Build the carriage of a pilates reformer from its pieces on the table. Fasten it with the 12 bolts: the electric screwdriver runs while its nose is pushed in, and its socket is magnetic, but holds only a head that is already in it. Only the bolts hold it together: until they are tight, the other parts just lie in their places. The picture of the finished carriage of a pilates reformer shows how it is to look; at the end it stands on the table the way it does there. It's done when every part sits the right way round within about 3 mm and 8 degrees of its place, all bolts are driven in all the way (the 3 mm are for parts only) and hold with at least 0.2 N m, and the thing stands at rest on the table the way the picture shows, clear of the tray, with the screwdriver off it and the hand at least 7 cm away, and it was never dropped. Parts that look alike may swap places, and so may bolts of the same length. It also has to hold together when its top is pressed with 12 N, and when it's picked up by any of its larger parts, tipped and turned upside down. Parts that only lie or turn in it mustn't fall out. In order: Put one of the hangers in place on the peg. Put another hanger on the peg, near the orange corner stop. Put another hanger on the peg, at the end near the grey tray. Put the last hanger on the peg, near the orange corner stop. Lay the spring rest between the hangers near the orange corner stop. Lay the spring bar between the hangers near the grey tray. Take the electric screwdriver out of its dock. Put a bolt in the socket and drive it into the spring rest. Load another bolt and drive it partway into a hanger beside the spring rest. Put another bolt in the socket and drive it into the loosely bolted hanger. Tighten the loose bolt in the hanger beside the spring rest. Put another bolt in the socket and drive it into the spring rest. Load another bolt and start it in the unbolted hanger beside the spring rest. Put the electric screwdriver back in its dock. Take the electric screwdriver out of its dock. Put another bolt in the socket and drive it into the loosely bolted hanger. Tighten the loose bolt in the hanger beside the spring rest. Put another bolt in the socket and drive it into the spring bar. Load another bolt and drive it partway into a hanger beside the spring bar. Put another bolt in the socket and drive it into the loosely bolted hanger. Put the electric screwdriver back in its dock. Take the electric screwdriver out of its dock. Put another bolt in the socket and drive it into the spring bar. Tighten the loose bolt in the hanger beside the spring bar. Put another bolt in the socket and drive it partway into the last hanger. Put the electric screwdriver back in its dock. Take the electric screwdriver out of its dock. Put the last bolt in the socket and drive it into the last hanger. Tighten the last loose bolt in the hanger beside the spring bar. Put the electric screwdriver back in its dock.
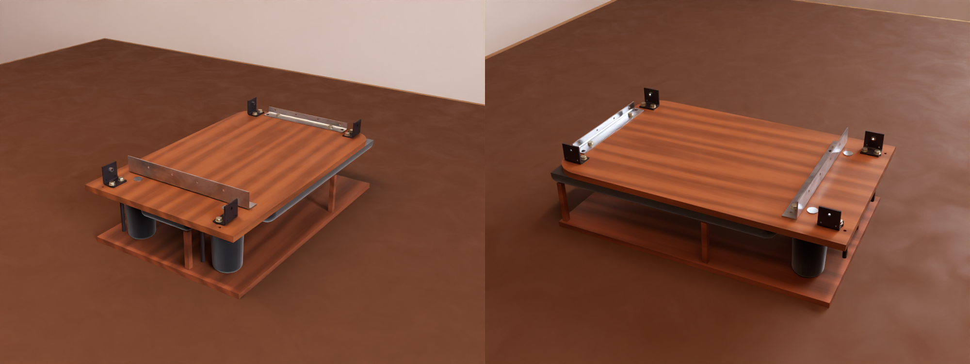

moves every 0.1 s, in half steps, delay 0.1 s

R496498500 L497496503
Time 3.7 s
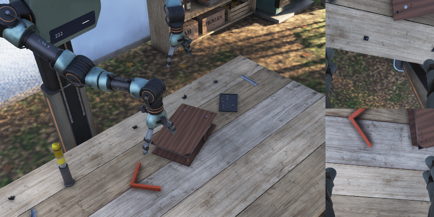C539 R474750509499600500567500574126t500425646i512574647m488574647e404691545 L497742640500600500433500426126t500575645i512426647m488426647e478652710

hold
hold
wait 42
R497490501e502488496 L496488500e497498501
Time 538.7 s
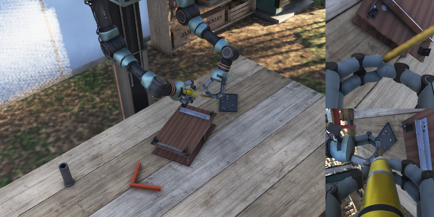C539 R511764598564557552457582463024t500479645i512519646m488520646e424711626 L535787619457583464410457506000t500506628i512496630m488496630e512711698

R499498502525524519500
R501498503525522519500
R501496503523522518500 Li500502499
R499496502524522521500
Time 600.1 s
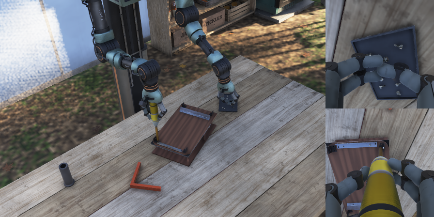C539 R469760556501600499413501549024t500479645i512519646m488520646e418711617 L559808631519598502413516546000t500505628i512496630m488496630e511709686

hold
hold
hold
hold
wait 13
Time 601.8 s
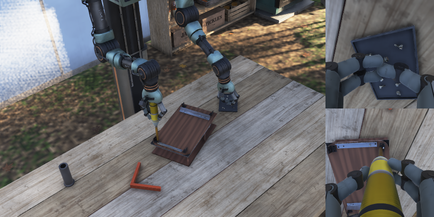C539 R469760556501600499413501549024t500479645i512519646m488520646e418711617 L559808631519598502413516546000t500505628i512496630m488496630e511709686

hold
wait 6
R500492504 L491494501497494507500
R501484503 L480486501491484516500
R499478502 L469480496485474526500
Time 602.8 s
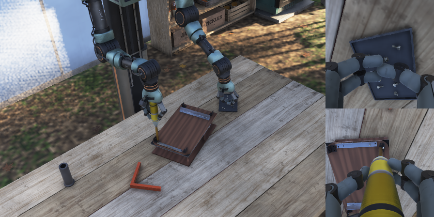C539 R470759556501600499413501549024t500479645i512519646m488520646e418711617 L557806630513599500410512541000t500505628i512496630m488496630e510709687

R498476504 L454476490480466537500
R498468504 L445466482477464545500
R500454500 L442454474475464550500
R508448506504494495500 L441444471474470552500
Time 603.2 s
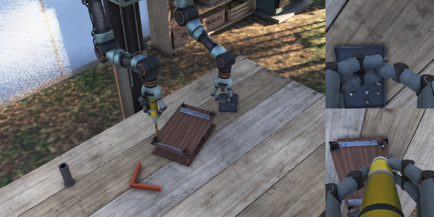C539 R469752556501600499413501549024t500479645i512519646m488520646e419710616 L546799626484597484402486516000t500505628i512496630m488496630e511711693

R518450518508484490500 L443438470475476550500
R530468536515472480500 L454446475479482541500
R546492551521460470500 L466462482483488530500
R550508562524456462500 L480478492491494518500
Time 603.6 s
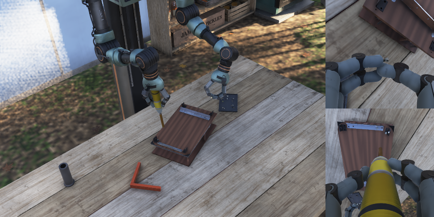C539 R477746563515598511406511531024t500479645i512519646m488520646e419710615 L535788620460585465409459506000t500505628i512496630m488496630e512711698

R551514564526458459500
R551516566524462453500
R552514569523466449500
R555516572522472446500
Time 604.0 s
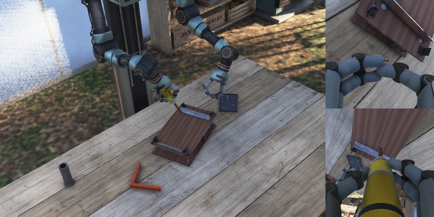C539 R489749578540585536408540507024t500479645i512519646m488520646e416711618 L534788619457583464410457506000t500505628i512496630m488496630e512711698

R556518569519478443500
R556528564516486446500
R554542557513492453500
R542542541509498469500
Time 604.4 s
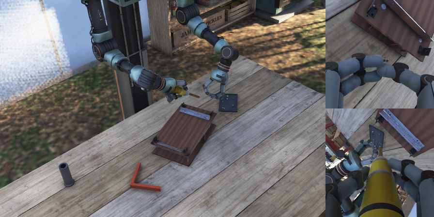C539 R502755591562560551429571503024t500479645i512519646m488520646e416712623 L534787620457583464410457506000t500505628i512496630m488496630e512711698

R524536525504500484500
R510522513500500494500
L497498501
hold
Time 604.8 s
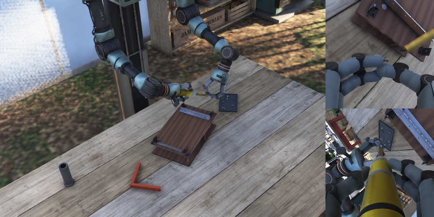C539 R506761595566554552435576505023t500479645i512519646m488520646e418712624 L535788619457583464410457506000t500505628i512496630m488496630e512711698

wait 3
Ri500481492
hold
R499496502
hold
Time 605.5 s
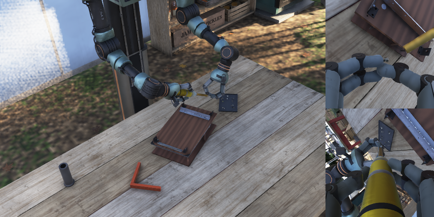C539 R506761595566554552435576505023t500479645i512519646m488520646e418712625 L534788619457583464410457506000t500505628i512496630m488496630e512711698

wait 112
R499498502
R502504505
R505508509
R509510510
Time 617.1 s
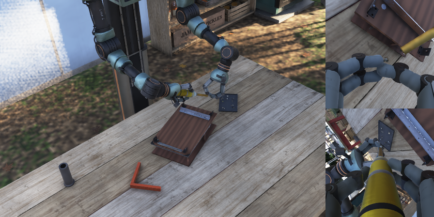C539 R507762595566554552435576505023t500479645i512519646m488520646e419712625 L534788619457583464410457506000t500505628i512496630m488496630e512711698

R509510510
R508508508
R504504506 L499496502
hold
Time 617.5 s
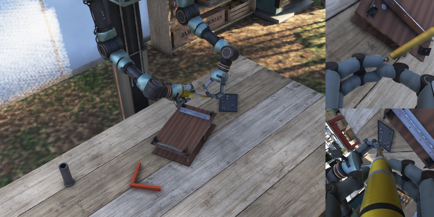C539 R509764597566554552435576505023t500479645i512519646m488520646e420712625 L534787619457583464410457506000t500505628i512496630m488496630e512711698

R499498502
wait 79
R498496504
R500496504
R500498504
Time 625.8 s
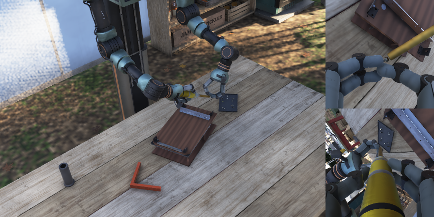C539 R509764597566554552435576505023t500479645i512519646m488520646e421712626 L534787619457583464410457506000t500505628i512496630m488496630e512711698

R500500504493494495500
R502500505484488487500
R502498505479482483500
R500498504477480482500
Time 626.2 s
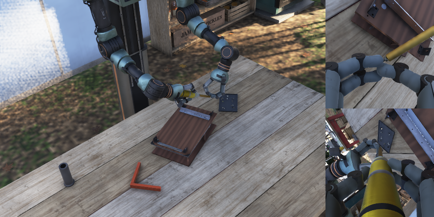C539 R509765598567554552440580495023t500479644i512519646m488520646e421712626 L535787620457583464410457506000t500505629i512496630m488496630e512711698

R500500504477482482500
R500500504479482483500
R500500504479482483500 Lt500498499
R500498504477482482500
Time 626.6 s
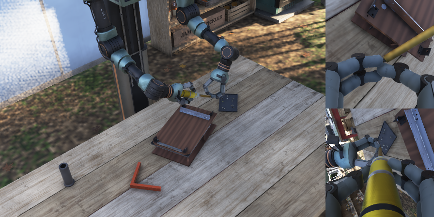C539 R510765598567554552454584473023t500479644i512519646m488521646e421712626 L535787620457583464410457506000t500505629i512496630m488496630e512711698

R500498504477482482500
R500498504479482483500
R501498503494492493500
R499498502511508509500
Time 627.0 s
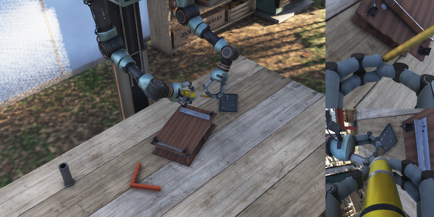C539 R510765599567553552469583455023t500479644i512519646m488521646e422712626 L535787620457583464410457506000t500505629i512495630m488496630e512711698

R499498502523518518500
R498498504527522520500
R499496502526522521500
R499496502526520521500
